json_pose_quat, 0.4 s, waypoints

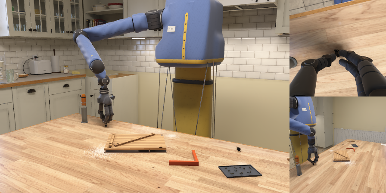R 557 -333 46, 0 0 -100, 26 97 0, 7, tips 0 -16 176, 15 13 178, -15 14 178. Base. Camera 1829 785 523, -83 -53 -19, -54 84 0
{"arm": {"position": [0.557, -0.333, 0.046], "rotation": [0.002, -0.129, -0.992, -0.001], "gripper": 0.007, "thumb": [0.000, -0.016, 0.176], "index": [0.015, 0.013, 0.178], "middle": [-0.015, 0.014, 0.178]}, "base": [0.000, 0.000, 0.000]}

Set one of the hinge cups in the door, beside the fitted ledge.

{"arm": {"gripper": 0.000, "thumb": [0.000, -0.011, 0.176], "index": [0.015, 0.010, 0.178], "middle": [-0.015, 0.008, 0.178]}}
